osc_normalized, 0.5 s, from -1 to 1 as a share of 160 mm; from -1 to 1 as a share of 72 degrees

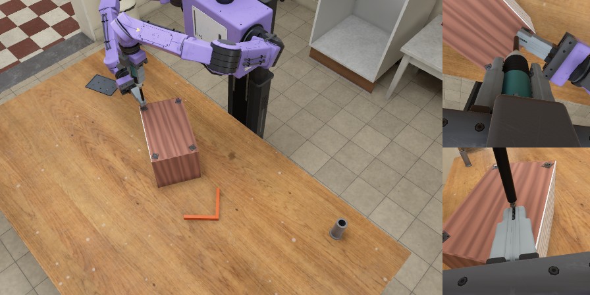R 460 -28 993, 10 96 -27, 99 -11 0, 2. L 462 -15 1140, 0 0 -100, 13 -99 0, 31. Base. Camera 929 951 2122, -39 -44 -81, -74 67 0

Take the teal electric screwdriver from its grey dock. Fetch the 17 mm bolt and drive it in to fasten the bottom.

[0.000, 0.000, 0.000, 0.000, 0.000, 0.000, 1.00, -0.003, -0.007, -0.010, 0.000, 0.000, -0.004, 1.00, 0.000, 0.000, 0.000]
